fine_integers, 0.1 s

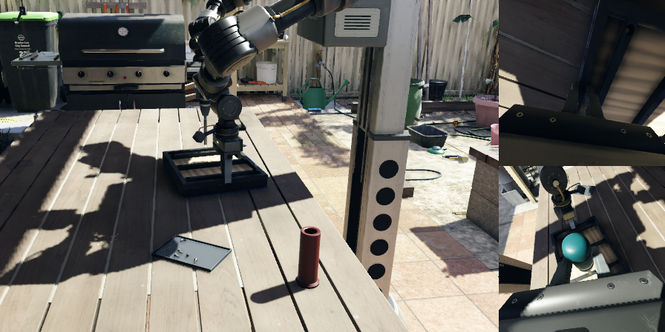R 437 -82 234, -2 78 -63, 100 3 1, 36. L 384 166 46, 0 0 -100, 25 -97 0, 13. Base. Camera 453 1439 543, -10 -93 -34, -99 10 2
43747,-8188,23353,-16588,-17171,-7981,3635,38386,16602,4620,31162,3965,-71,1343,0,0,0

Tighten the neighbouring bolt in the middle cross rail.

38137,-9607,23236,-15551,-17808,-7417,39,38389,16601,4803,31156,4003,-39,0,1,4,-1
